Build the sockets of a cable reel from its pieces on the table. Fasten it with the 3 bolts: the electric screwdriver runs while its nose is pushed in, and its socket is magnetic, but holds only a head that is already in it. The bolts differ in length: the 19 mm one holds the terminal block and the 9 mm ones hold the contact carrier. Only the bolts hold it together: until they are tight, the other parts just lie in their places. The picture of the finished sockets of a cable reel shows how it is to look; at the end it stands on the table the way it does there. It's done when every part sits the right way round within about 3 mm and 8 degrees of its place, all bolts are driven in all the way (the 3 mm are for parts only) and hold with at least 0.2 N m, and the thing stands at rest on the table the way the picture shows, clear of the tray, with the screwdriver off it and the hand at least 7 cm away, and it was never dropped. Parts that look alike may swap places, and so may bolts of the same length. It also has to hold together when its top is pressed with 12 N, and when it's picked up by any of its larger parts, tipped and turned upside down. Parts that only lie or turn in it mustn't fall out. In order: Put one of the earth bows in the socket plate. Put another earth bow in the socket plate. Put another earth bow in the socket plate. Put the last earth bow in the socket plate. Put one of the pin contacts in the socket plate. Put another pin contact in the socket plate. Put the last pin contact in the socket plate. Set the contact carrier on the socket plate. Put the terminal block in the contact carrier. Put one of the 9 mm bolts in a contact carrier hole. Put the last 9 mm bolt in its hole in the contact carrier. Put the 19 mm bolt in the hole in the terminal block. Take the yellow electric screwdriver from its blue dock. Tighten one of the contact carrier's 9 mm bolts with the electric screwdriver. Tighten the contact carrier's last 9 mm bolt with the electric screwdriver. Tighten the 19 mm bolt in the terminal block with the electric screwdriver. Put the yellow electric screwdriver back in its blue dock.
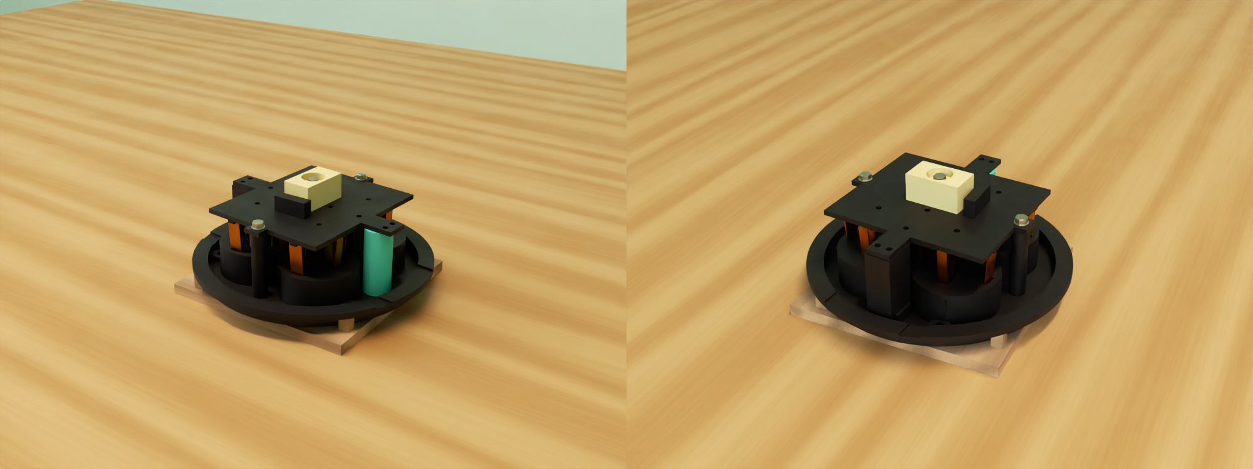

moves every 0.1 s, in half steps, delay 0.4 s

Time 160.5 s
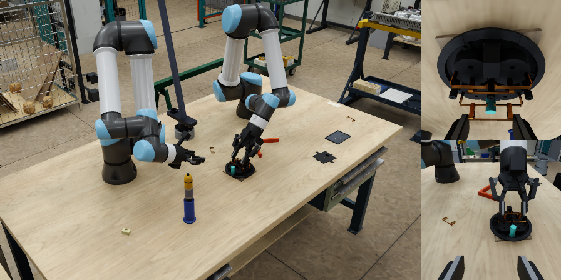C531 R489732601565547560568500426059 L531749619452577458566501425049

L500510500
L500510500
L499510498
L500508500
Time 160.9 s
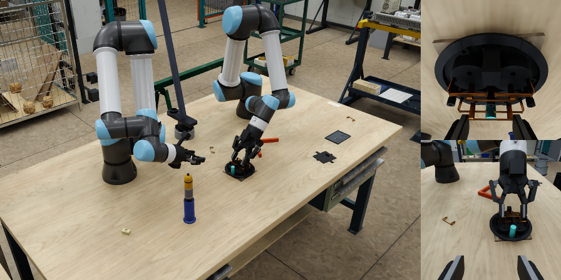C531 R489732601565547560568500426059 L531751619452577458566501425049

L500504500
L500502500
hold
hold
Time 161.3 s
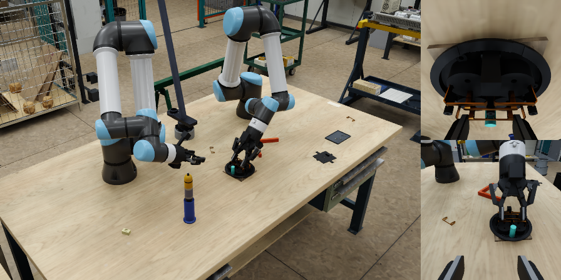C531 R489732601565547560568500426059 L531753619452577457566500425049

hold
hold
hold
hold
L500500500500500500514
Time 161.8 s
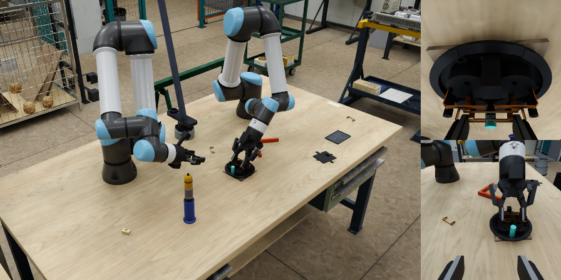C531 R489732601565547560568500426059 L531753619452577457566500425049

L500500500500500500504
hold
hold
hold
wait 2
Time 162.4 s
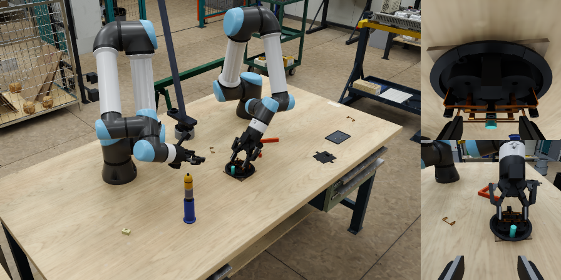C531 R489732601565547560568500426059 L531753619452577457566500425053

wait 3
L500498500
L500496500
L500496500
L500494500
L500494500
L500494500
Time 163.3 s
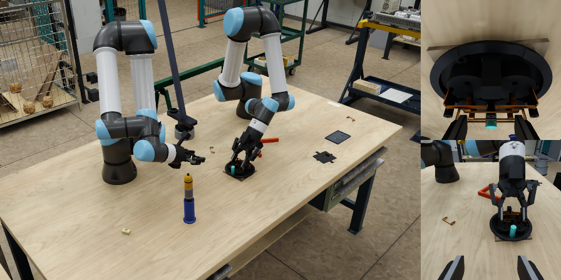C531 R489732601565547560568500426059 L531753619452577457566500425053

hold
hold
hold
hold
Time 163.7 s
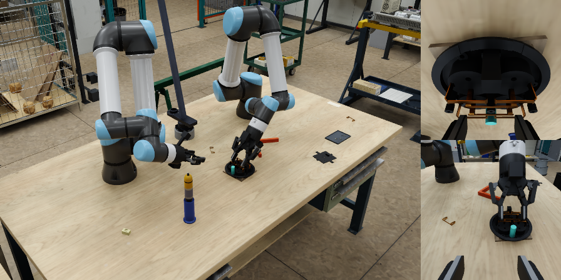C531 R489732601565547560568500426059 L531752619452577457566500425053

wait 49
L500494500
L500478500
L498460504497508495500
L494442513490524483500
L490442522484538472511
L486464527480548465500
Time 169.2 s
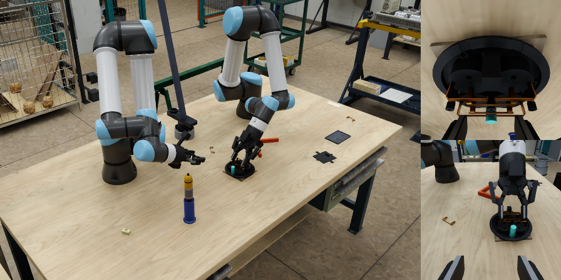C531 R489732601565547560568500426059 L531751619452577457566500425053

L485492530481556463500
L483502531481560463500
L483502531480560465500
L483502531483558466500
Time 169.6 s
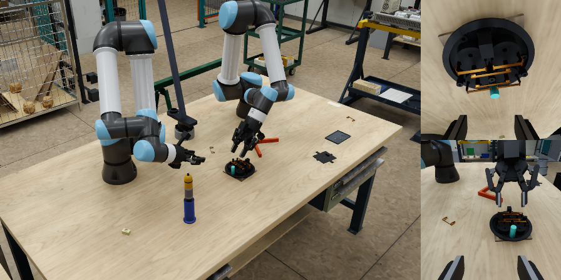C531 R489732601565547560568500426059 L530740622454579459553487416053

L484502528483560466500
L484502528484562468500
L483502531485564467500
L483502531486564469500
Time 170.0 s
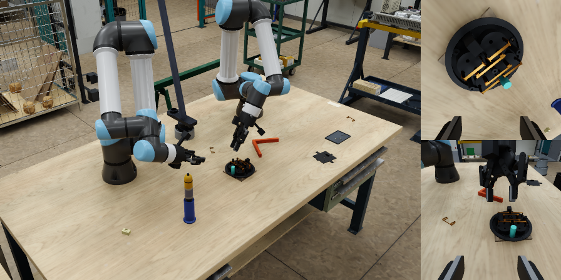C531 R489732601565547560568500426059 L527740629460585465506464407064

L485502530487564470500
L483500531488564472500
L482500529489564474500
L483500531491566473500
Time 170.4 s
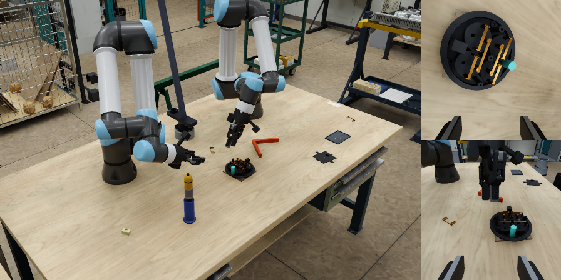C531 R489732601565547560568500426059 L523740635467590471455458421064

L483500531492568475500
L483500531495568475500
L484502528496566477500
L484500528494568478500
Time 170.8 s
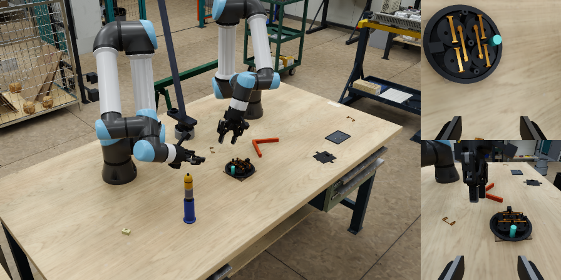C531 R489732601565547560568500426059 L519740642473593476416465457064

L482500529497570479500
L482502529500570479500
L484502528501568481500
L483502531502570483500
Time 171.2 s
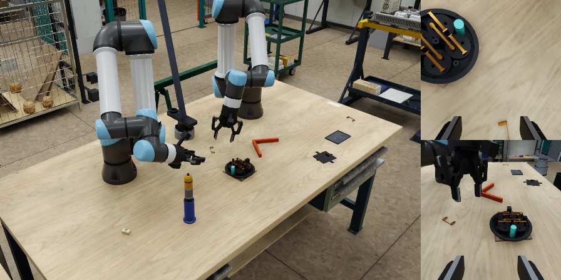C531 R489732601565547560568500426059 L516741648481597483402481506064

L483502531503570485500
L484500528504570486500
L482502529505570488500
L482510529506568487500
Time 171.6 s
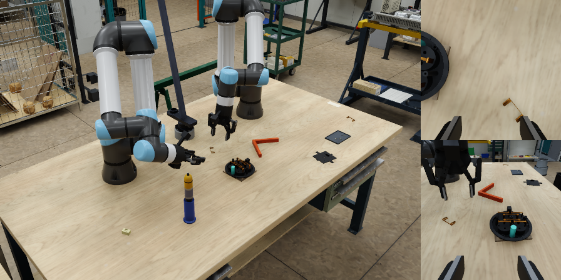C531 R489732601565547560568500426059 L512741654488599490417496556064

L486524527506560490500
L491542517504538495500
L495552507503518498500
L499542503
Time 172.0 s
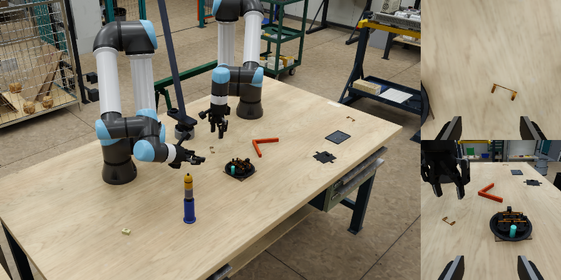C531 R489732601565547560568500426059 L508741661495600496457501590064

L501522502
L501508502
L500502500
hold
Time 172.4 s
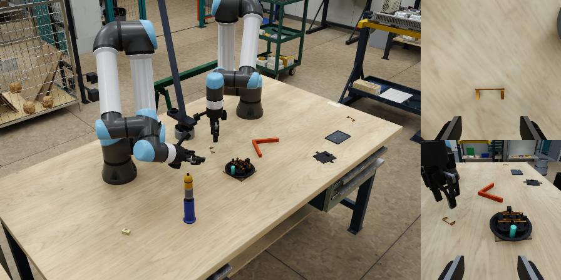C531 R489732601565547560568500426059 L506749665500600501487499599064

hold
hold
hold
hold
hold
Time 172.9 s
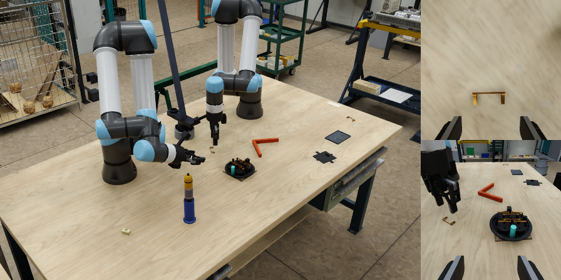C531 R489732601565547560568500426059 L506752665500600501487499599064

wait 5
L500504500
L500514500
L499524498
L499534498
L499538498
L501536497
L501528497
L502518499
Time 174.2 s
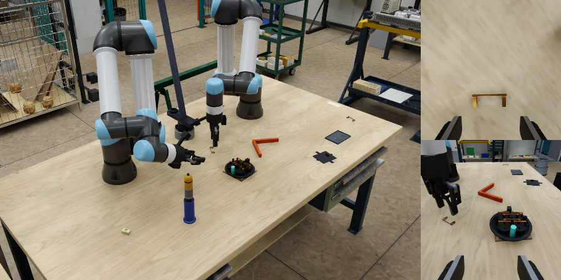C531 R489732601565547560568500426059 L506755665500600501487499599064

L500508500497498499500
hold
L500500500500500500500
hold
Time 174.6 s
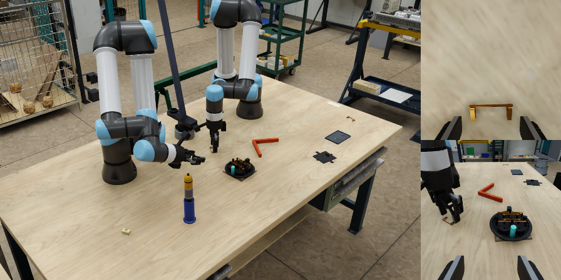C531 R489732601565547560568500426059 L506763664500600501487499599064

L500500500500500500478
hold
hold
hold
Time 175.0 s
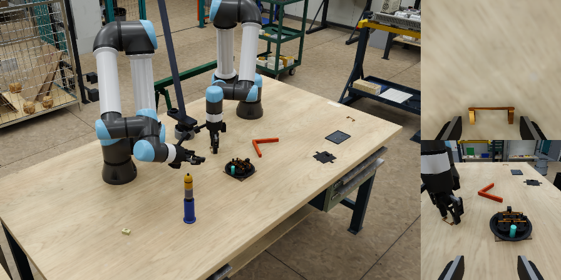C531 R489732601565547560568500426059 L506764664500600500487500599064

hold
hold
hold
hold
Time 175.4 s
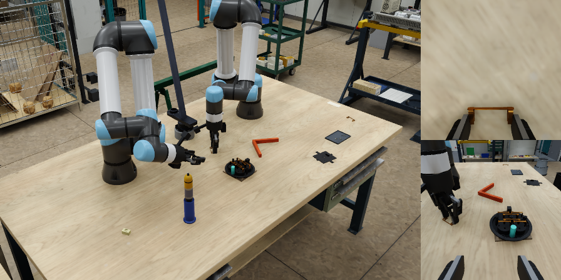C531 R489732601565547560568500426059 L506764664500600500487500599046

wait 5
R501500502502502503503 L500492500
R505498504509506511500 L500478500
R509496511519514524500 L501454497498498501500
R513492518529522538500 L501426495497492502500
R514490524535528549500 L505416488489478504500
R515488526536530553500 L509428479478460510500
R516488528536532553500 L510450473471446517500
R516490528537534555500 L512468472467442524500
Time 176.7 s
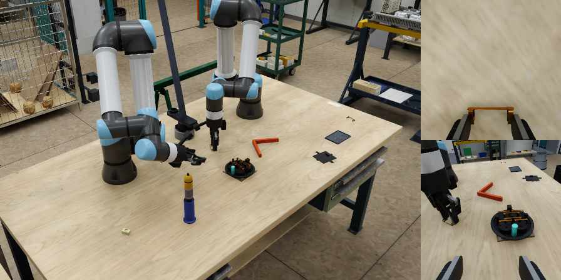C531 R490732602563549560563512423062 L506759664500600499486501599046

R517490525534536554500 L512480472468442525500
R517490525532536555500 L511482471469444530500
R518490527531538554500 L511480471471446533500
R519488528529538555500 L512480472472448535500
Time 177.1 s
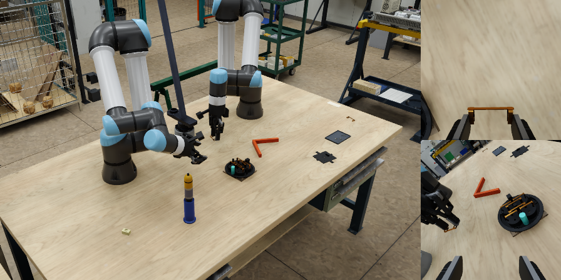C531 R493730607556556561533553422062 L508743660494599484459513591046

R519488528529540555500 L510484473474454536500
R517490525528540556500 L512486477478462534500
R515492526526542557500 L509490483483472526500
R517490525525542555500 L506496490489482518500
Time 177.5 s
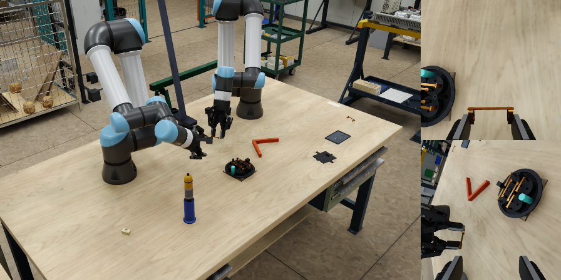C531 R497728613547562562486575435062 L510739654486590458423517561046

R517488525522542554500 L503498494493490511500
R517488525520542555500
R516490528520544555500
R516490528518546554500
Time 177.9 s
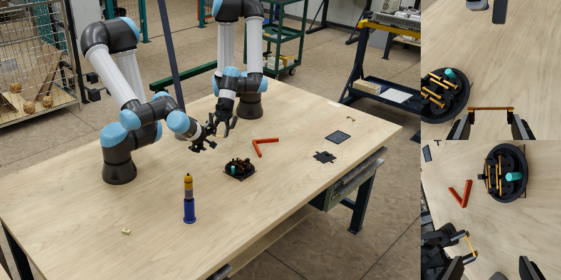C531 R500725619538568563439569462062 L512735649482578440406504534046

R520496530515544554500
R522510538514542552500
R521524544511532540500
R516534544507518519500
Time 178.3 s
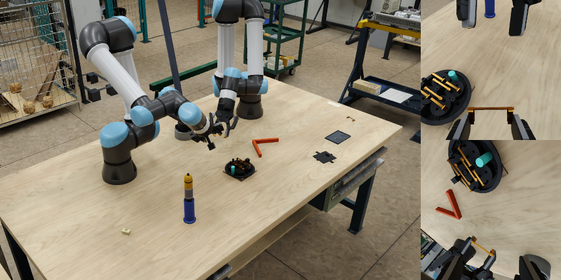C531 R504723625528572563408539496062 L513735648481575437405500530046

R509534536
R505526525
R503516512
hold
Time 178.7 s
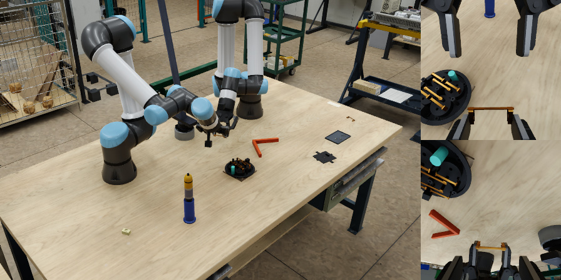C531 R508725633519575564404502527062 L513735648481575437405501530046

R500502500
hold
hold
hold
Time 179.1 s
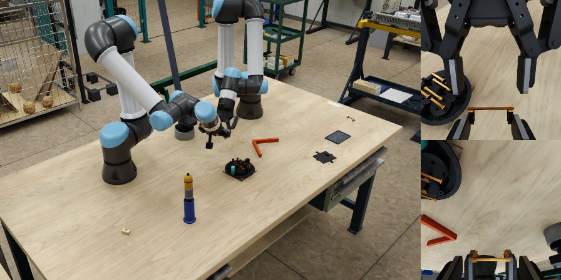C531 R510731639519575564404499529062 L513735648481575437405501530046

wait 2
R502506503502500499500
R502510508503500498500
R503514510503500498500
R504514511503500498500
R502510508
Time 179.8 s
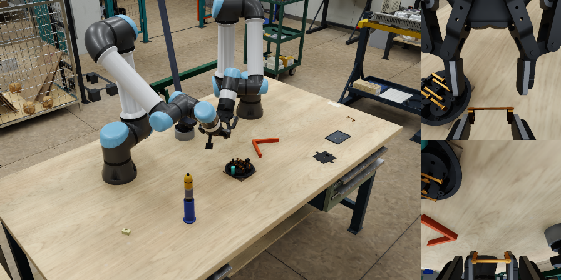C531 R510731639520574564404500529062 L513735648481575437405501530046

R500504504
hold
hold
R500500500500500500482
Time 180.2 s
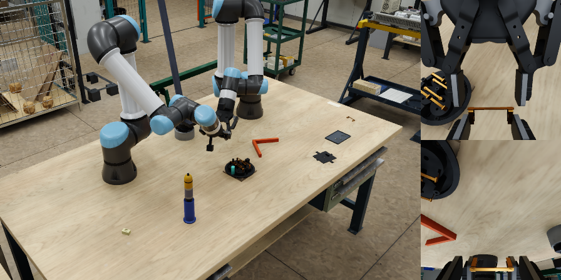C531 R511734641520572566404500529062 L513735648481575437405501530046

hold
hold
hold
hold
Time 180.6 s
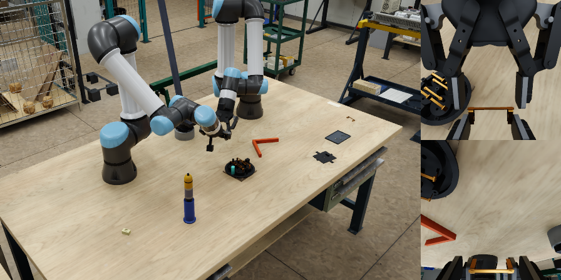C531 R511734641521572566404501529062 L513735648481575437405501530046

R500500500500500500495
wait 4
L500500500500500500514
L500500500500500500513
hold
hold
hold
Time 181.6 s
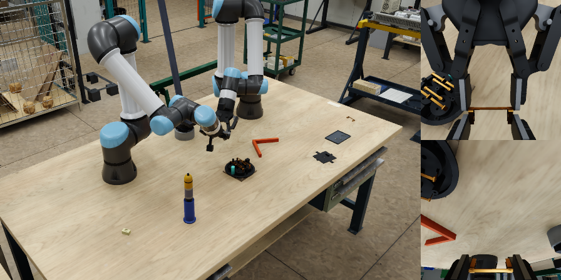C531 R511734641520572566404500529049 L513735648481575437405501530046

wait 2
L499496503
L502490508
L505482516
L505478520
L504478519
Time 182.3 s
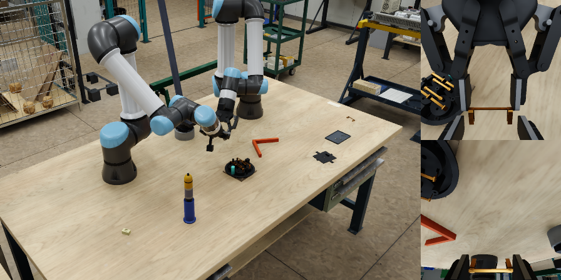C531 R511734641520572566404500529049 L513735648481575437405501530059

L505486513
L504494507
hold
hold
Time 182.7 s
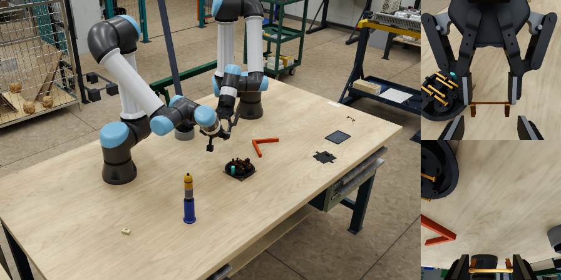C531 R511734641520572566404500529049 L514732651480575437405500530059

hold
hold
hold
hold
